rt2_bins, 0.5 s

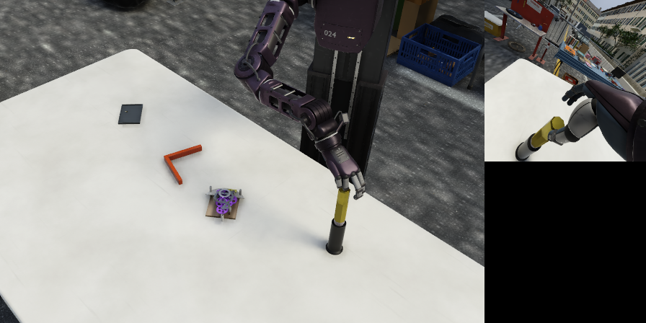R 540 152 243, -3 19 -98, 62 78 13, 57, tips 13 4 104, 20 74 105, 5 74 105, -8 34 55, -18 33 50. Base. Camera 1515 258 1164, -69 -28 -66, -38 93 1

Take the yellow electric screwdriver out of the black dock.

0 128 125 110 102 122 80 76 128 128 128 128 128 128 128 128 128 128 128 128 128 128 128 128 128 128
